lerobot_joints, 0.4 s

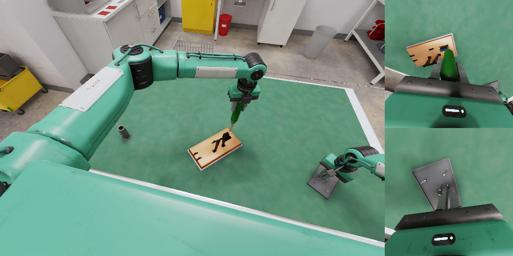R joints 69 67 -109 85 -97 50 -116, 507 -520 30, 0 0 -100, 66 75 0, 7. L joints 84 5 -95 73 84 -82 88, 631 -70 244, 2 0 -100, 34 -94 1, 33. Torso joints 748. Base. Camera 127 14 768, 56 14 -82, 23 -97 0
{"right_j1.pos": 68.7, "right_j2.pos": 66.6, "right_j3.pos": -109.5, "right_j4.pos": 85.2, "right_j5.pos": -96.9, "right_j6.pos": 50.4, "right_j7.pos": -116.3, "right_grip.pos": 6, "left_j1.pos": 83.7, "left_j2.pos": 5.2, "left_j3.pos": -95.0, "left_j4.pos": 73.1, "left_j5.pos": 84.3, "left_j6.pos": -82.3, "left_j7.pos": 88.2, "left_grip.pos": 30, "t1.pos": 748.1, "forward.pos": 0.0, "left.pos": 0.0, "turn_left.pos": 0.0}

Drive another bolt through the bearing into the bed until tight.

{"right_j1.pos": 67.7, "right_j2.pos": 65.9, "right_j3.pos": -109.5, "right_j4.pos": 84.0, "right_j5.pos": -96.7, "right_j6.pos": 49.5, "right_j7.pos": -116.8, "right_grip.pos": 8, "left_j1.pos": 83.8, "left_j2.pos": 5.2, "left_j3.pos": -95.0, "left_j4.pos": 73.2, "left_j5.pos": 84.3, "left_j6.pos": -82.4, "left_j7.pos": 88.3, "left_grip.pos": 21, "t1.pos": 748.2, "forward.pos": 0.0, "left.pos": 0.0, "turn_left.pos": 0.0}
